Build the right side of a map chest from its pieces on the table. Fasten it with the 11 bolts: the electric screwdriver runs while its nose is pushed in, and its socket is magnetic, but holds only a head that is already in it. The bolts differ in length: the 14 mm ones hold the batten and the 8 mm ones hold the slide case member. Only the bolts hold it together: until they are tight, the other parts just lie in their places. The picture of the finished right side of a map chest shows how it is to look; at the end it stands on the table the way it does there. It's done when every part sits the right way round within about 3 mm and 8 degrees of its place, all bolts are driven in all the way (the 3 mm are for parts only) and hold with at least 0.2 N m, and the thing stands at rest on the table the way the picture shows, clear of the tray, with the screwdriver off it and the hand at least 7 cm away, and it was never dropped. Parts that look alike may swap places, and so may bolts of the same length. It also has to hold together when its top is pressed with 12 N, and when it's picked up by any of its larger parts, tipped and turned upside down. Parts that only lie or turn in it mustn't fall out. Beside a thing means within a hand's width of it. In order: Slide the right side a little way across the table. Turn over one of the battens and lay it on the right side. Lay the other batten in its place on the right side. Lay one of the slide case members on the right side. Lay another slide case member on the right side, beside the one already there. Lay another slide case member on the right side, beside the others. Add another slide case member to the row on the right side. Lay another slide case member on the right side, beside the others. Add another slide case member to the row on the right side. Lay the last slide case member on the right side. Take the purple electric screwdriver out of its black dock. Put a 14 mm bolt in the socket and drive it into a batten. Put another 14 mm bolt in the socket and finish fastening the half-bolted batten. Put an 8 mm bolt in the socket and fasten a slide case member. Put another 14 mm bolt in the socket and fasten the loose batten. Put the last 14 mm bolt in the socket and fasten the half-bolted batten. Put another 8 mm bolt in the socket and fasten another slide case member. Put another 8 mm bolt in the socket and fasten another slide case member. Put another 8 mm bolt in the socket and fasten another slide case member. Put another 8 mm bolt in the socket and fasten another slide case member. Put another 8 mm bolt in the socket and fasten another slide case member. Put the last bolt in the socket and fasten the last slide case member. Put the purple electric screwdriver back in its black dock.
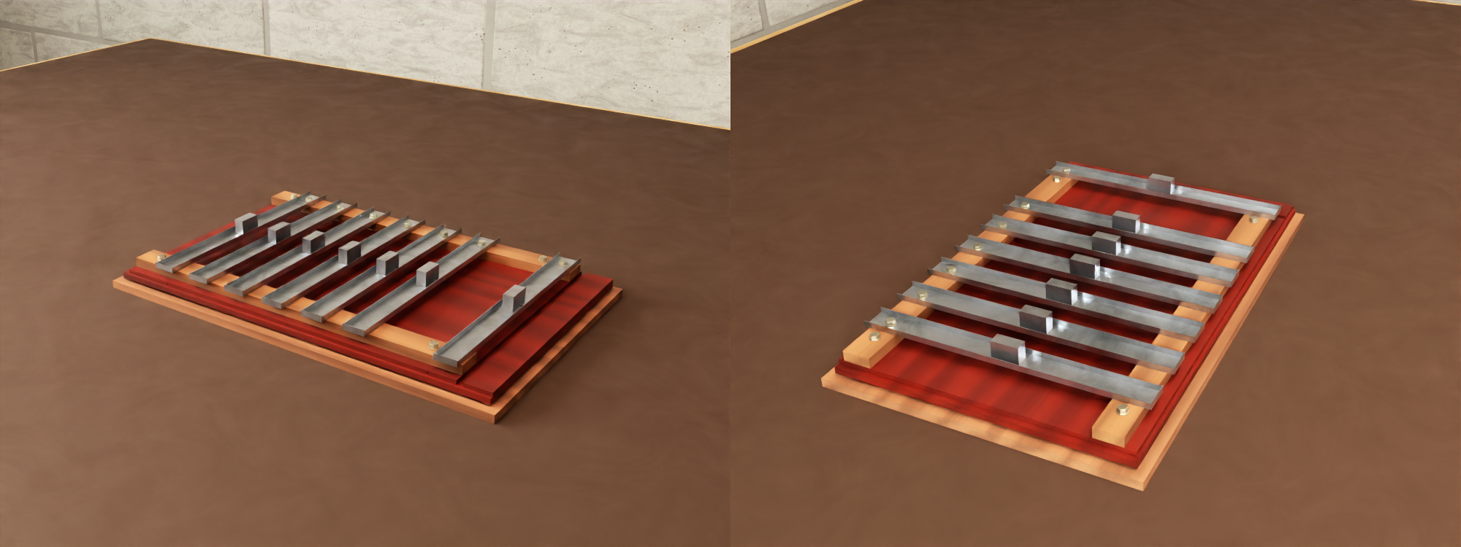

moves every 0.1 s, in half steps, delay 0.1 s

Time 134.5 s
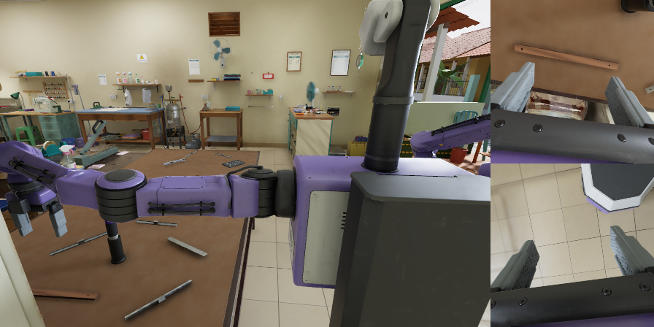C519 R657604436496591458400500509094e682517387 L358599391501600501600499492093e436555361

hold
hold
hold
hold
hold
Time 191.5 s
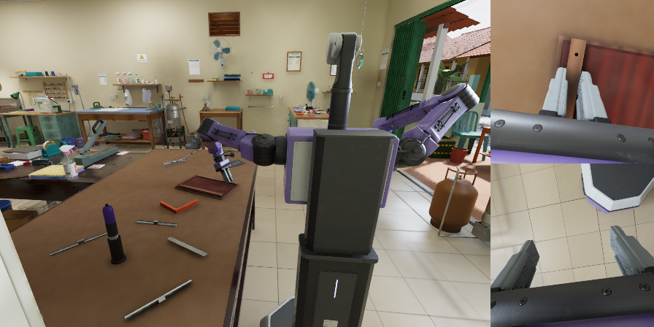C519 R667604523496591458401500510094e692516474 L475639573538590480453501412018e459551509

L498506499
L498502499
L497496498
L497484498
L496470495
L492456491
L489450484
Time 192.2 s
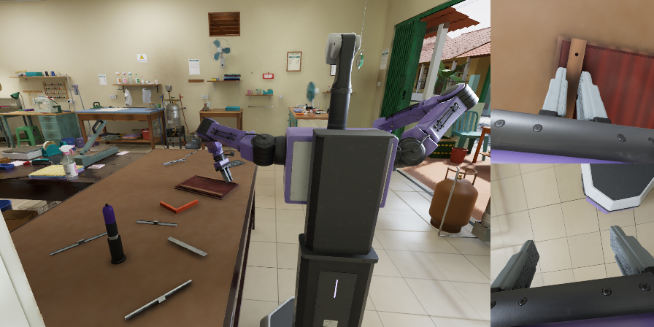C519 R667604523496591458401500510094e692516474 L475637572538590480453501411018e458550508

L484448478500498503500
L482452477
L484464478
L489476484
L494488491
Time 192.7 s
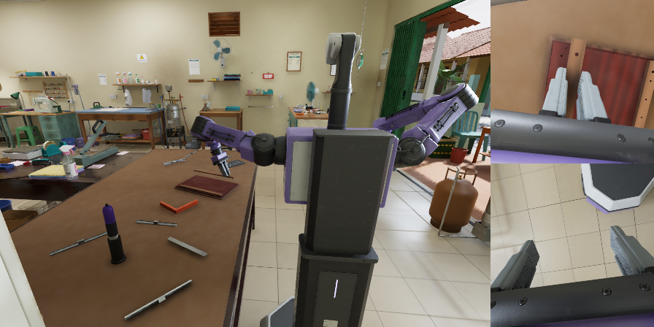C519 R667604523496591458401500510094e692516474 L472627568537591482454501411018e454547500

hold
hold
hold
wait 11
L502506504
L506514509
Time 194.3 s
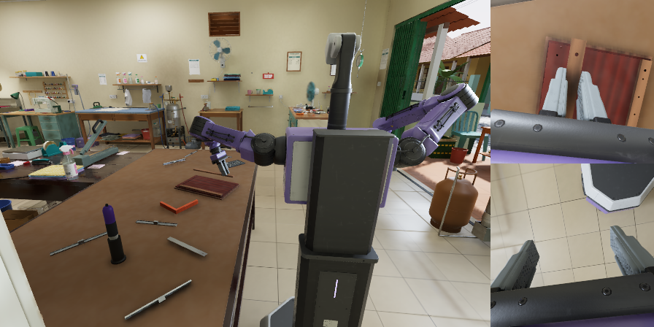C519 R667604523496591458401500510094e692516474 L471626567537591481454500411018e453547498

L510528520498500499500
L514542531
L516550532500498497500
L512550527
L506542515
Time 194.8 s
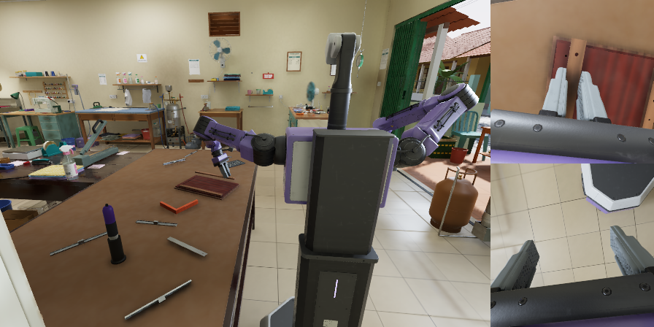C519 R667604523496591458401500510094e692516474 L473632572538590480454500411018e457548505

L502534507
L502524501
L500514500
L500506500
L501504498
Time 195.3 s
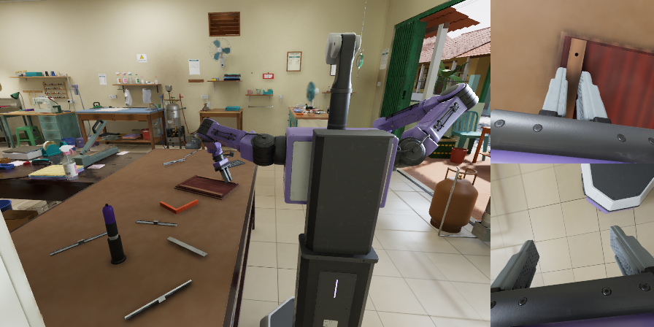C519 R667604523496591458401500510094e692516474 L474639574538590481455500411018e459551509

L498504499
L496506499
L496504499498500499500
L498502496
L499502494
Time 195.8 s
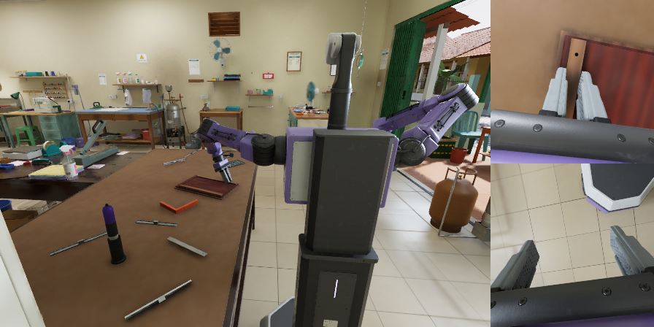C519 R667604523496591458401500510094e692516474 L474639573539590481455501411018e459552509

L502502494
L504502498
L506502499
L506502502
L505502504
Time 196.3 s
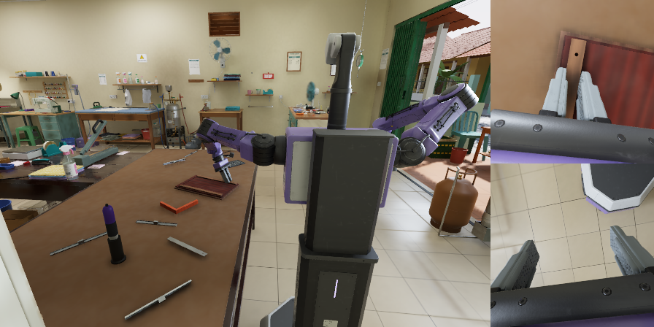C519 R667604523496591458401500510094e692516474 L474639573539590481455501411018e459552509

L502502504
L499502504
L498502503
L494502501
L495502496
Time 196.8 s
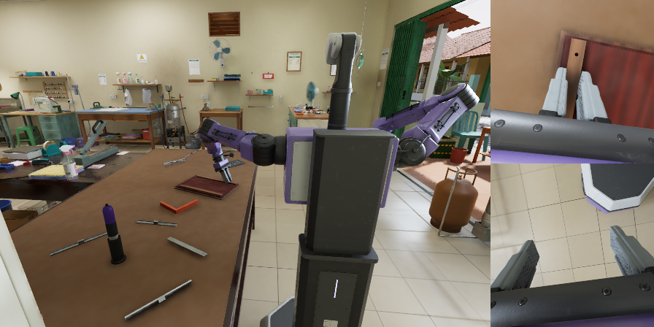C519 R667604523496591458400500510094e692516474 L474639574538590480455500411018e460552510

L496502495
L498502496
L501504498500498500500
hold
L501506498498494499500
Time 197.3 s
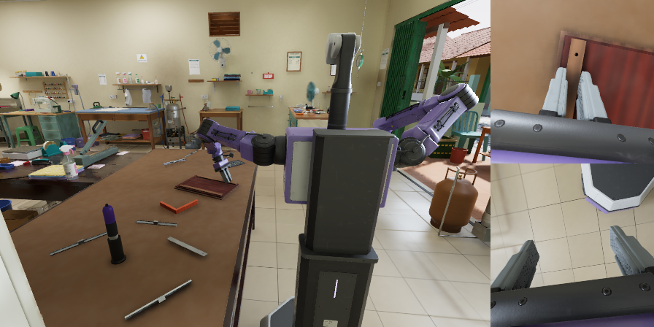C519 R667604523496591458401500510094e692516474 L474639573539590481455501411018e459552509

hold
L501506498498496499500
L501506498499500502500
L500506500499504502500
L500506500499506502500
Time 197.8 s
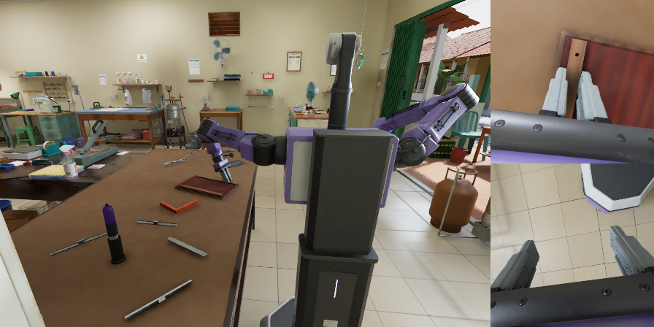C519 R667604523496591458401500510094e692516474 L474639573540590482456501410018e459552509

L502506501498508499500
L502504501500506500500
hold
L502504501500500500500
L500502500502498501500
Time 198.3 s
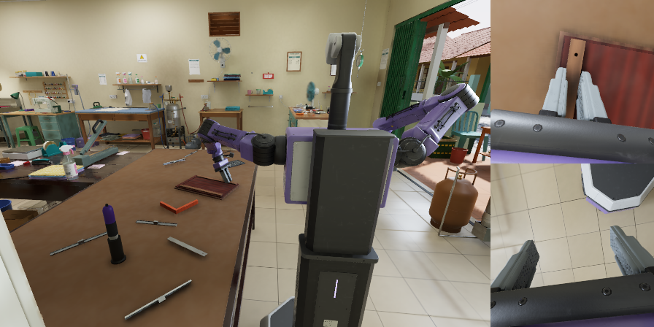C519 R667604523496591458400500510094e692516474 L474640573539590480454501411018e460552510

L500502500500496503500
hold
hold
L500502500500498500500
hold
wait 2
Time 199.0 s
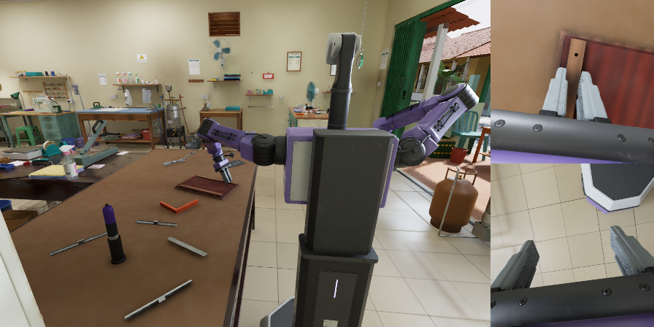C519 R667604523496591458401500510094e692516474 L474640573538590481455500411018e459552509

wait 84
L500500500
L500498500500500500516
L500496500
L500494500
L500484500
L500472497
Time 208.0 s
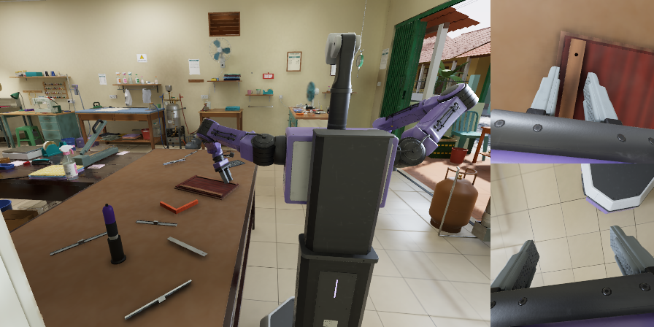C519 R667604523496591458401500510094e692516474 L474639573538590481455500411034e459551509

L498458499
L500448500
L502452501e499476492
L502462501
L500478500
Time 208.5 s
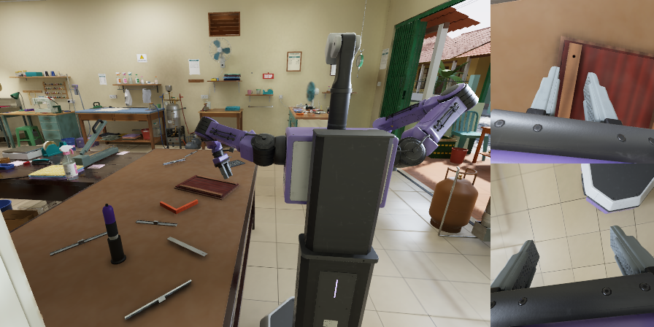C519 R667604523496591458401500510094e692516474 L474631573538590481455501411034e458548506

hold
hold
L500500500
hold
hold
hold
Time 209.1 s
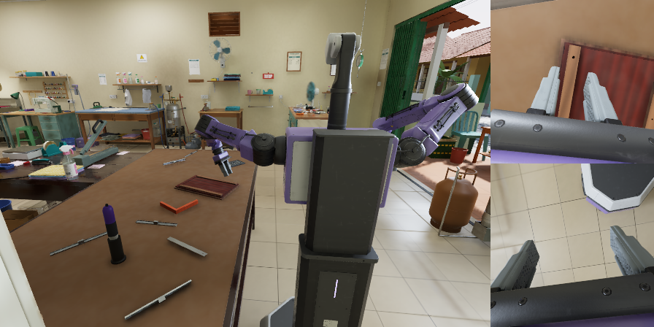C519 R667604523496591458401500510094e692516474 L474628574538590481455500411034e458547506

L498502496499496502500
L494504488496490502500e490510487
L487508478492480501500e479522474
L475510466486470502500e467534460
L460510457484460505500e459542444
L443508447481448508500e453550427
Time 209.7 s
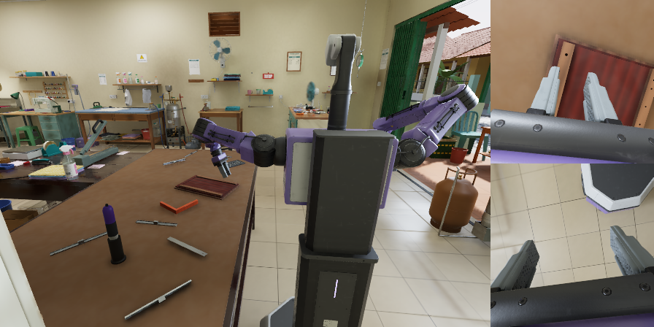C519 R667604523496591458401500510094e692517474 L472629570540590481466495406034e455549502

L424506438480436513500e452556408
L403498429481424518500
L380492419479412524500
L360484407481402528500e472552368
Re500500500 L345478393482394534500e483548364
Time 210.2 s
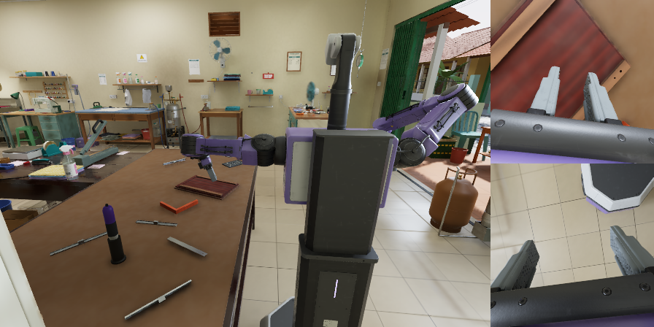C519 R667604523496591458401500510094e692517474 L452630556537592489519481404034e446560483

L338468380484390538500
L337460367485390539500e503526367
L347450364488394539500
L366450366491404536500
L391452380491418531500
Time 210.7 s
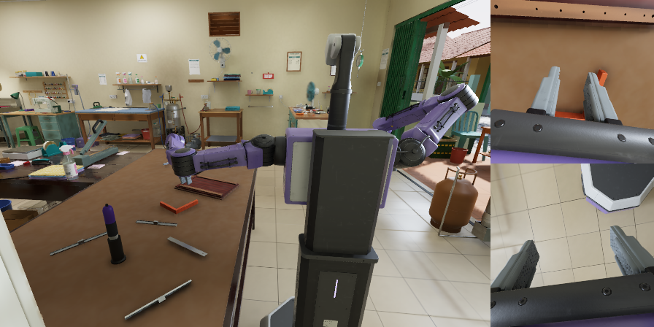C519 R667604523496591458401500510094e692517474 L419622529515599501585487449034e444569454

L419460401493436525500
L448472433495458516500
L474486465496478509500
hold
L498500499
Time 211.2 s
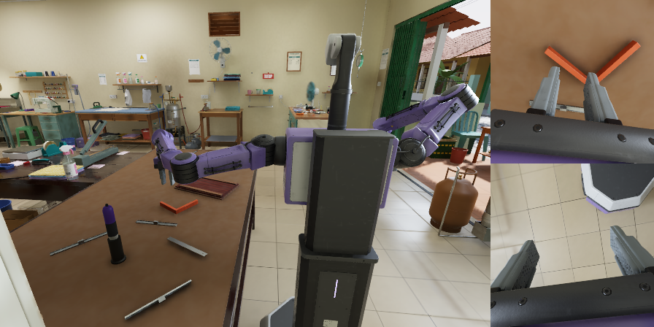C519 R667604523496591458401500510094e692517474 L405615512501600500599499485034e448569440

hold
hold
hold
L502500501500500500540
L502500501500500500540
L500500500500500500540
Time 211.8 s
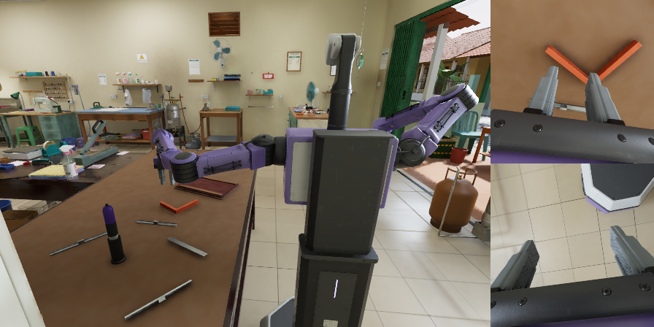C519 R667604523496591458401500510094e692517474 L405615512501600500599499485053e448569440

hold
hold
hold
hold
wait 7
B492500500
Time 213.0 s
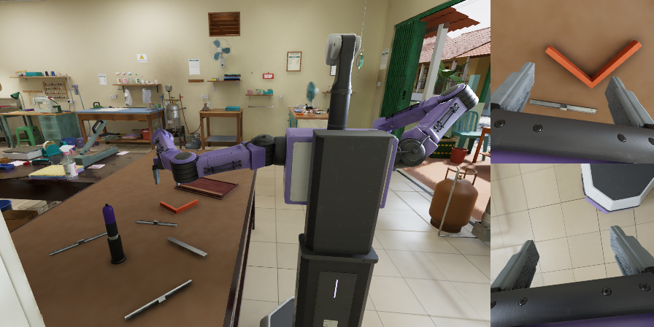C519 R667604523496591458401500510094e692517474 L405615512501600500599499485093e448569440

B478500500
B462500500
B449500500
B442500500
B441500500
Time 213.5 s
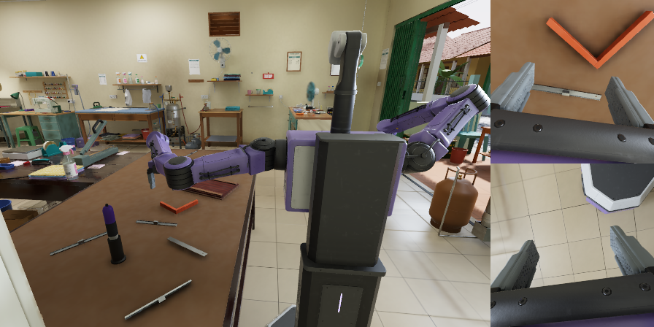C519 R665604508496591458401500510094e690517461 L404615496501600500599499485093e446569427

B447500501
B458500501
B473500500
hold
hold
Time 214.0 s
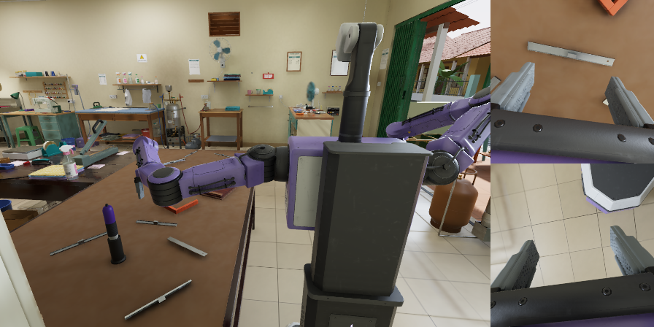C519 R663603485496591458400500510094e688517438 L401615474501600500599499485093e444569404

hold
hold
hold
hold
hold
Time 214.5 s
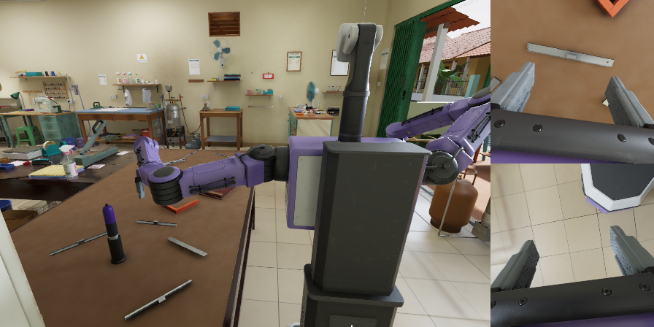C519 R663604486496591458401500510094e688517437 L401615475501600500599499485093e444569403

hold
hold
hold
hold
hold
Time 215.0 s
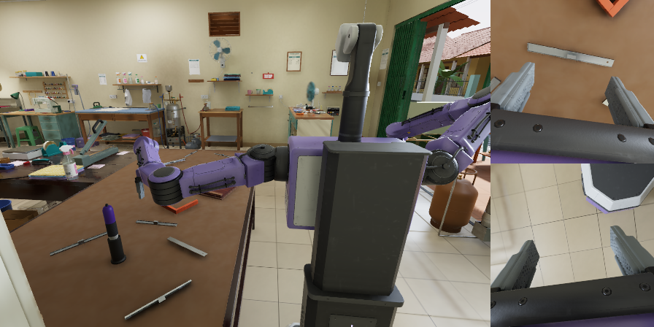C519 R663604486496591458400500510094e688517437 L401615475501600500599499485093e444569403

hold
hold
hold
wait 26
L500500500500500500460
L501502498500506500460
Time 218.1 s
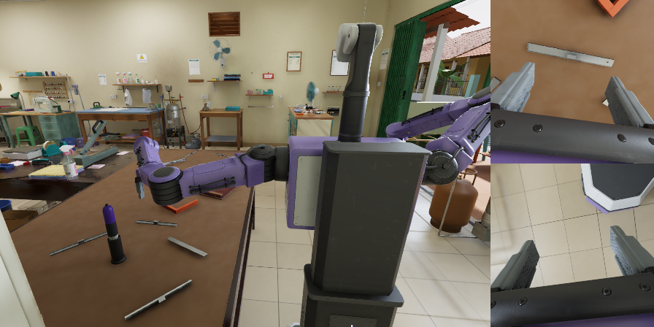C519 R663604487496591458400500510094e688517437 L401615475501600500599499485093e444569403

L504506498500514500460
L507512498500532500477
L512518497500550500500
L516526495500568500500
L520532493500580500500
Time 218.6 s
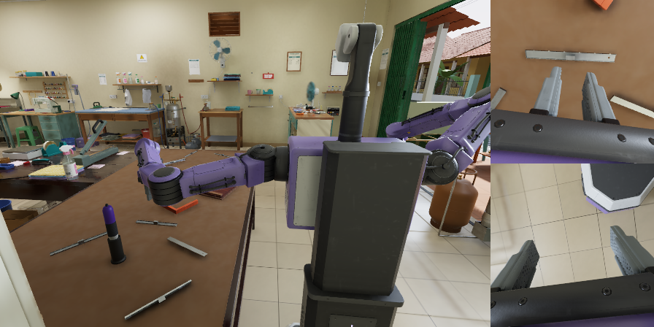C519 R663604487496591458400500510094e688517437 L403618475501600500594499466030e444569402

L520536493500586500500
L519540492500588500500
L519544492501590498500
L516546492501590498500
L517546490500590500500
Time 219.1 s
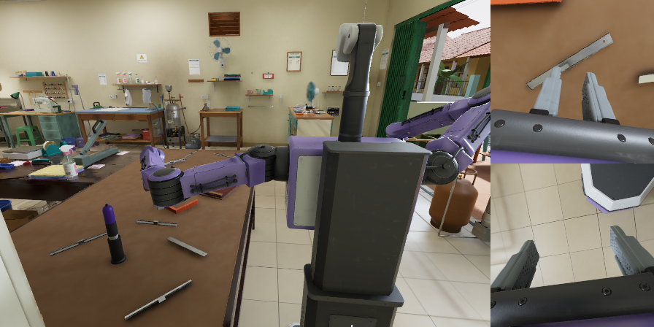C519 R663604487496591458400500510094e688517437 L407626474500600500555499417030e445568399

L519546492500590500500
L519548492500584500500
L518550493500574500500
L514550495500556500500
L510548497500538500500
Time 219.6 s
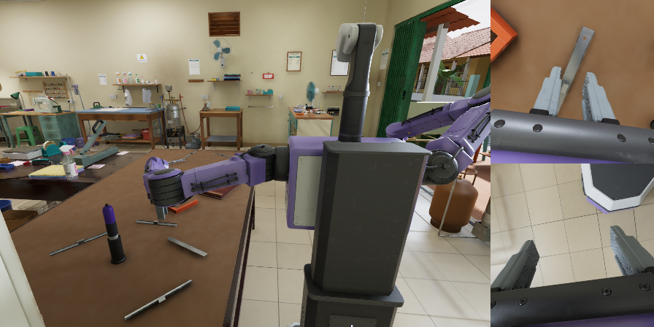C519 R663604487496591458400500510094e688517437 L411636472500600499497499400030e446567397

L506538499500522500500
L503526500
L503514500
hold
L500502500
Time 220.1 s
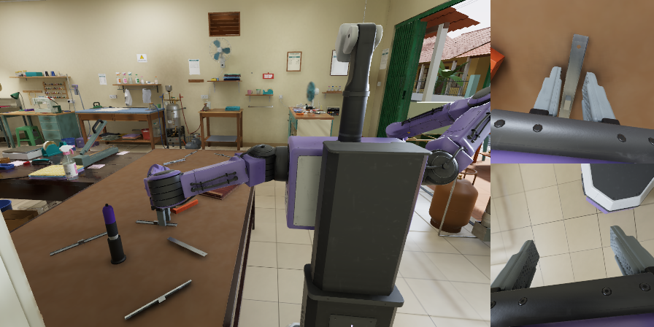C519 R663604487496591458400500510094e688517437 L412643472500600499483499401030e446568397

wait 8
L500502500
L500504500
L500508500501502498500
L500508500
L498510499
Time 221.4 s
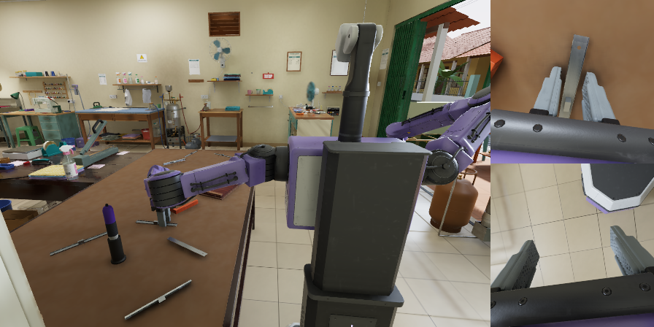C519 R663604487496591458400500510094e688517437 L412644472500600499483500401030e446569398

L498510499500500500500
L498508499
L500506500
L500500500
hold
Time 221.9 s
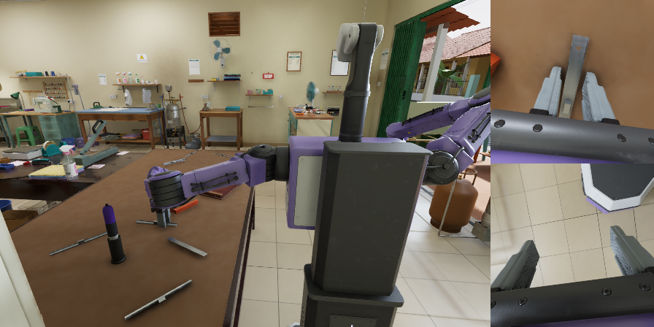C519 R663604486496591458400500510094e688517437 L412645472500600500483500401030e446569398

hold
hold
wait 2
L500500500500500500470
hold
hold
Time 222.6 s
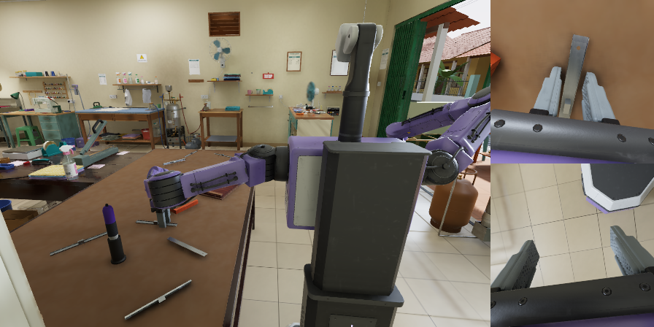C519 R663604487496591458400500510094e688517437 L412645472501600500483500401019e446569398

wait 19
L500492500
L498482499
L498466499
L500452500500498500500
L505446506500488500500
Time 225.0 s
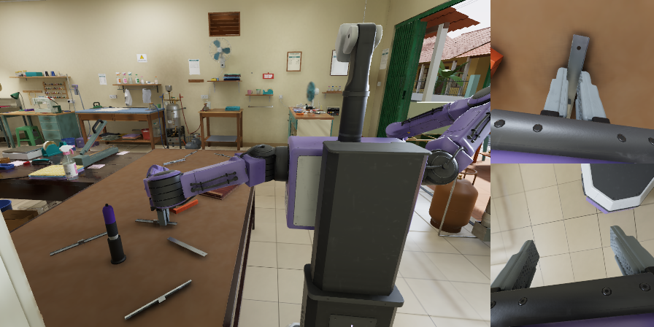C519 R663604487496591458400500510094e688517437 L412642472501600500483500401016e446568397

L512448517500474500500
L520462530500452500500
L527476541500432500500
L534488548500418500500
L536492552500410500500
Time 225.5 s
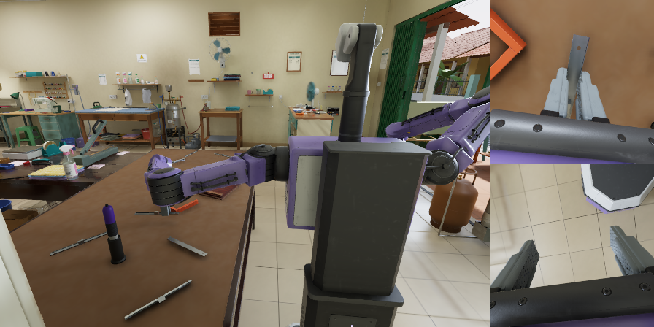C519 R663604487496591458400500510094e688517437 L414633475500600500506500400016e446567398

L537496553500406500500
L538496556500406500500
L539498557501406498500
L539498557502406501500
L539498555502404501500
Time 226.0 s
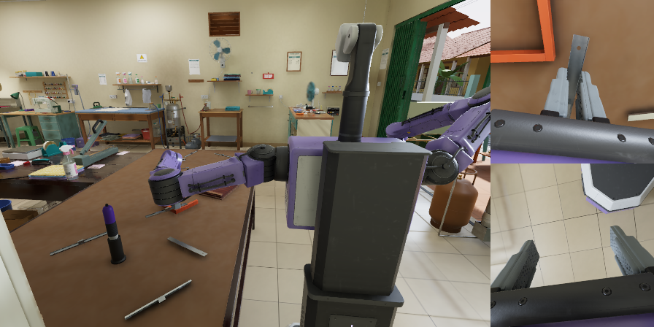C519 R663604487496591458400500510094e688517437 L422632487501600500567499426016e443571406

L539496555502404501500
L537494553501404498500
L537496553501404498500
L539496552500404500500
L540496553500404500500
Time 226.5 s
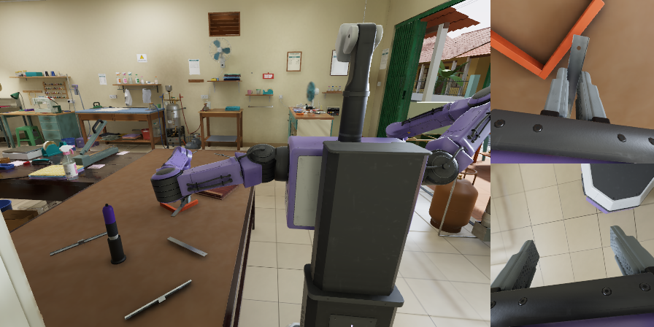C519 R663604487496591458400500510094e688517437 L429631498500600500599500487016e441573415

L540496553500404500500
L539496555500404500500
L537496553500404500500
L538496556502406501500
L538496556502404501500
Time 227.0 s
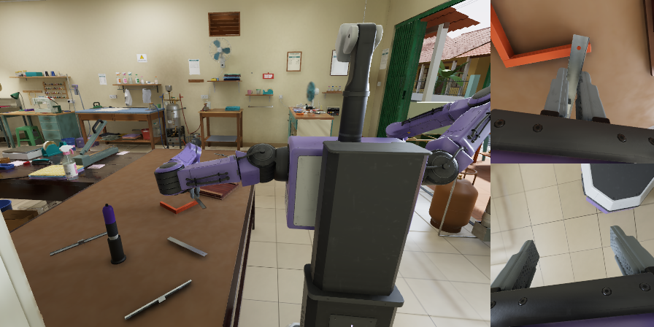C519 R663604487496591458400500510094e688517437 L438631509500600500584500554016e440572426

L538496556502404501500
L538496556501404498500
L539498555501404498500
L539498555501404498500
L539498555500404500500
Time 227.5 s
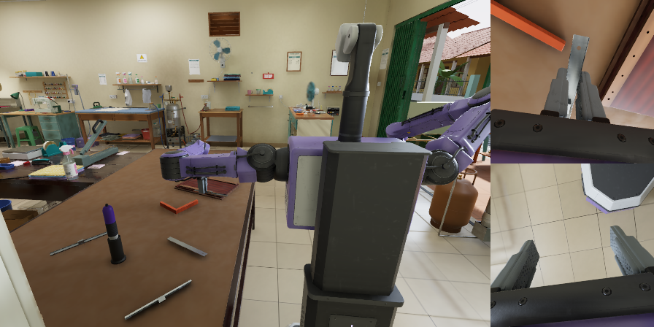C519 R663604487496591458400500510094e688517437 L446630521499600500529501596016e440565439

L538498556500404500500
L539498555500404500500
L539500555503404500500
L539500555503406500500
L537500553503408500500
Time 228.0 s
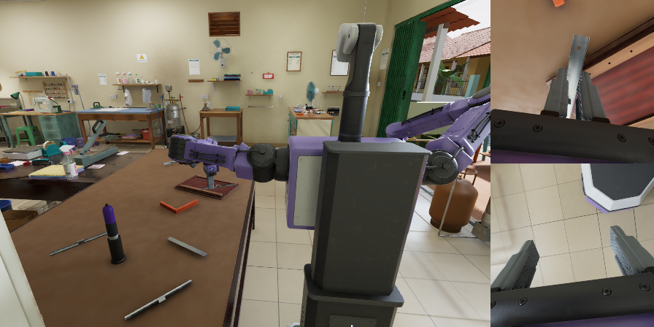C519 R663604487496591458400500510094e688517437 L454630533499600499460501592016e444555453

L537500551501410498500
L533502543501424498500
L526504532500440500500
L516502519500462500500
L507500510
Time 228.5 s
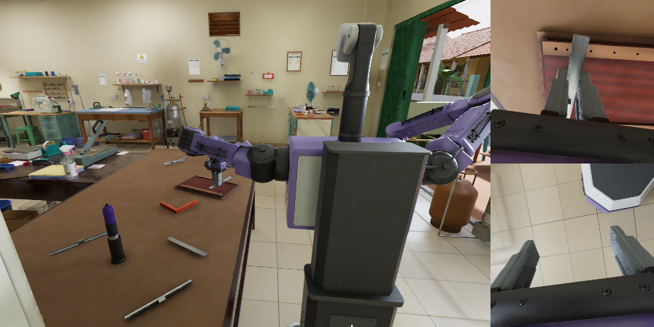C519 R663604487496591458400500510094e688517437 L462631543500600499415500553016e450551464

L502498504501492498500
hold
hold
hold
hold
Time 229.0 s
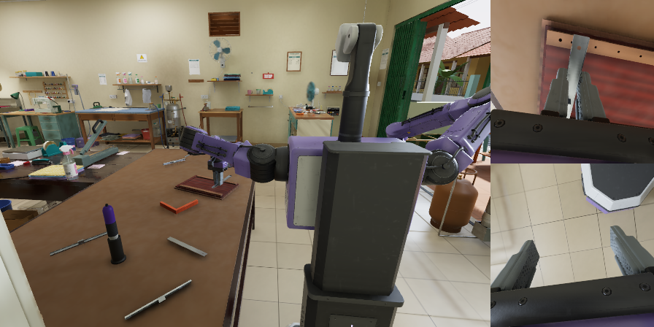C519 R663604487496591458400500510094e688517437 L462630544500600499411500545016e451551466

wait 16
L503506500
L506514499
L510526500
L512536501
L509538502
L506534499
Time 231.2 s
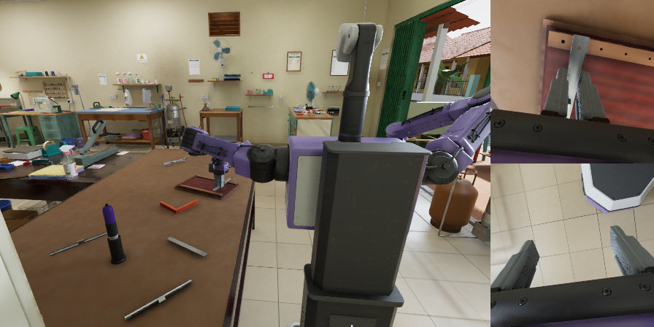C519 R663604487496591458400500510094e688517437 L464635544500600499411500545016e451552467

L503522500500500500500
L501512498
L500506500
hold
hold
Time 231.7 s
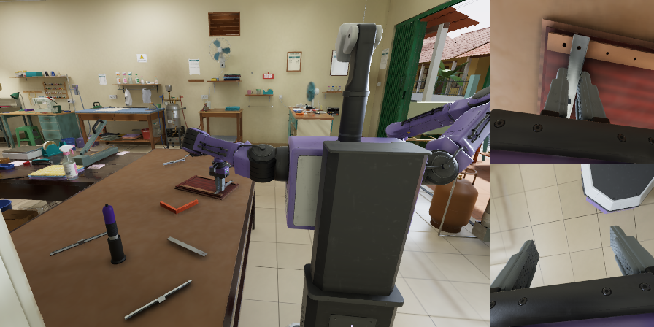C519 R663604487496591458400500510094e688517437 L464639544500600499411500545016e452553468

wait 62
L500500500500500500515
L500500500500500500504
hold
hold
hold
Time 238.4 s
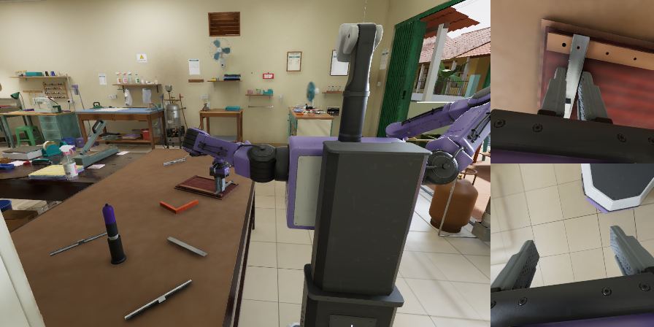C519 R663604487496591458400500510094e688517437 L464639544500600499411500545020e452553468

hold
L501498498
L501494498
L501490498
L500480500
L501468498
L498454493500506500500
L493446482500512500500
